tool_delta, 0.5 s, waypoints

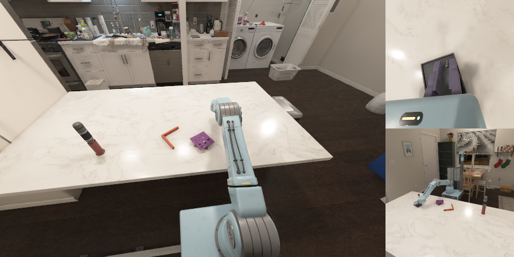R 320 613 691, 81 54 -22, -26 0 -96, 15. Base. Camera 1398, 0 70 71, 100 0 0

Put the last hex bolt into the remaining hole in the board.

R493499507500500500500
